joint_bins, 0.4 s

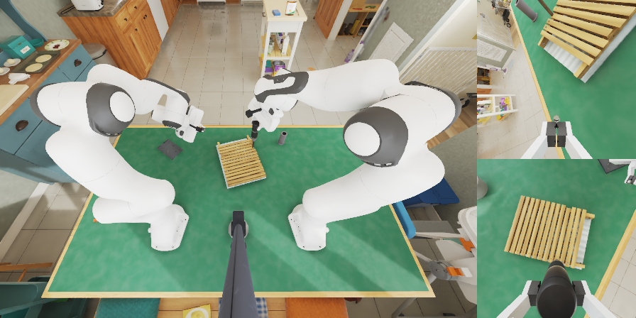R joints 5 0 19 132 34 57 -117, 484 -94 1019, -23 41 -88, 87 49 0, 36. L joints -17 14 24 138 78 39 -12, 553 220 906, 18 -71 -68, -69 39 -60, 2. Head 0 60. Camera -94 0 1656, 50 0 -87, 0 -100 0

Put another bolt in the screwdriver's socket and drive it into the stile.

128 128 128 128 128 128 128 84 122 143 130 118 160 158 170 0 128 128
